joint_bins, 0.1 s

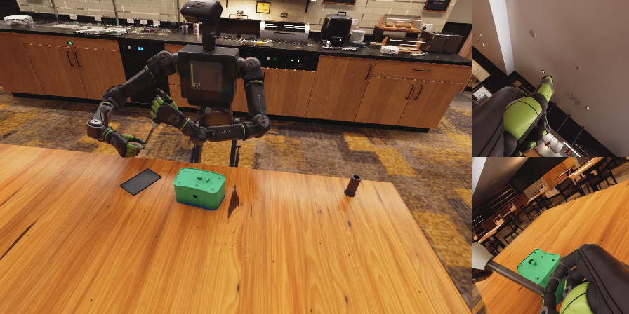R joints 46 48 -47 76 136 -59 -4, 517 -158 170, -38 87 -31, 91 41 3, 0, tips 18 39 106, 20 51 108, 7 45 63, -10 43 56, -22 42 51. L joints 55 16 -64 82 10 44 132, 435 -117 354, -61 -73 32, -75 38 -54, 0, tips 55 -100 78, 22 -39 74, 5 -35 72, -11 -33 72, -29 -46 78. Torso joints 370. Base. Camera 1303 288 748, -80 -8 -59, -13 99 5

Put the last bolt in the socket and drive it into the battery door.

127 127 128 126 128 127 126 0 128 127 128 128 128 128 128 128 129 128 128 129 128 128 128 128 128 128 128 128 128 128 0 128 128 128 128 128 128 128 128 128 128 128 128 128 128 128 128 128 128 128
